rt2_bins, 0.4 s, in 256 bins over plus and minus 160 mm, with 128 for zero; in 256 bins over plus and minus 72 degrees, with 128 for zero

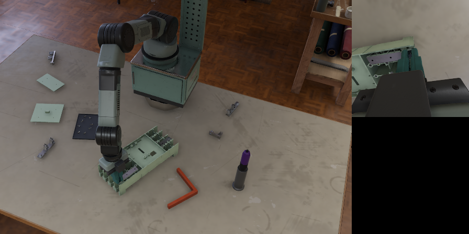R 570 46 89, 3 10 -99, 91 -41 -1, 7. Camera 1345 531 1347, -66 -23 -72, -37 93 4

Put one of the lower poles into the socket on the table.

0 127 129 123 129 128 128 255
